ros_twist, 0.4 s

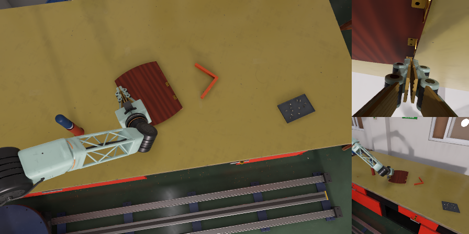R 631 -824 43, 81 28 -51, -33 94 0, 0. Base. Camera 102 -1008 1235, 29 -4 -95, -15 -99 -1

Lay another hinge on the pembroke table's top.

twist: {linear: {x: 0.000, y: 0.000, z: 0.000}, angular: {x: 0.00, y: 0.00, z: 0.00}}
gripper: {position: 0.011}
cmd_vel: {linear: {x: 0.000, y: 0.000}, angular: {z: 0.000}}
